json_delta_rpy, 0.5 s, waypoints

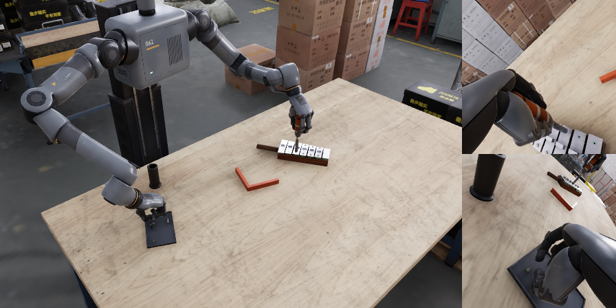R 412 -353 22, -1 3 -100, 23 97 3, 3, tips 17 33 108, 25 60 109, 6 44 75, -13 41 66. L 587 257 159, 1 1 -100, -96 26 0, 21, tips 17 -24 123, 25 -61 124, 6 -63 125, -14 -42 56. Base. Camera 1245 -891 991, -53 60 -59, 75 66 -1

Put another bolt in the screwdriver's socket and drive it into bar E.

{"right": {"position": {"x": -0.1, "y": -0.1, "z": 0.0}, "thumb": {"thumb_x": 0.0, "thumb_y": 0.0, "thumb_z": 0.4}, "index": {"index_x": 0.3, "index_y": 0.0, "index_z": 0.0}, "middle": {"middle_x": 0.0, "middle_y": -0.3, "middle_z": -0.6}, "ring": {"ring_x": 0.0, "ring_y": 0.0, "ring_z": 0.1}}, "left": {"position": {"x": -1.3, "y": 1.0, "z": -0.7}, "grip": 0.06, "thumb": {"thumb_x": 3.9, "thumb_y": -33.8, "thumb_z": -12.8}, "index": {"index_x": -0.9, "index_y": 13.9, "index_z": -5.3}, "middle": {"middle_x": 0.0, "middle_y": 18.9, "middle_z": -9.8}, "ring": {"ring_x": 0.1, "ring_y": 0.1, "ring_z": 0.0}}}
